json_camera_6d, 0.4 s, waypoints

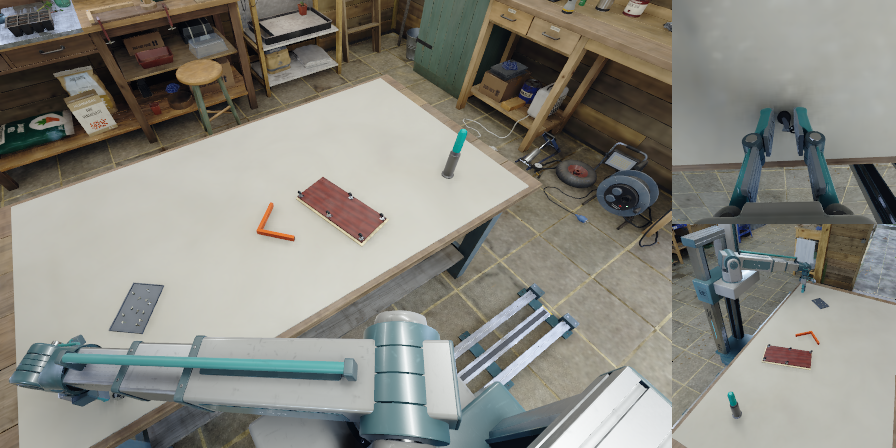R -548 406 792, 1 61 79, 85 -43 31, 21. Base. Camera 902, 0 -61 -79
{"arm": {"position": [-0.548, 0.406, 0.792], "rotation": [-0.528, -0.671, 0.521, 0.849, -0.426, 0.312], "gripper": 0.021}, "base": [0.000, 0.000, 0.000]}

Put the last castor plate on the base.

{"arm": {"position": [-0.548, 0.413, 0.803], "rotation": [-0.526, -0.672, 0.522, 0.850, -0.424, 0.311], "gripper": 0.021}, "base": [0.000, 0.000, 0.000]}
